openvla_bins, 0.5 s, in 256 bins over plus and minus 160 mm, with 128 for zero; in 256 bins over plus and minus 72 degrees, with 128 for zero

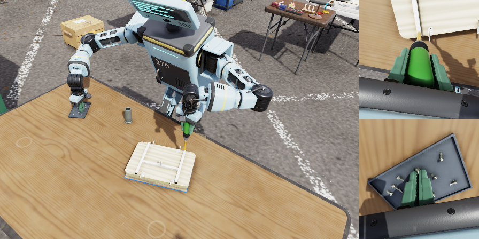R -588 -62 1663, -7 75 66, -30 61 -73, 3. L 35 49 1313, -6 75 65, -82 -41 40, 33. Base. Camera 1094, 7 -75 -65

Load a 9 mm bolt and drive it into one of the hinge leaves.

133 117 115 127 129 126 14 128 131 130 128 128 128 53 128 128 128
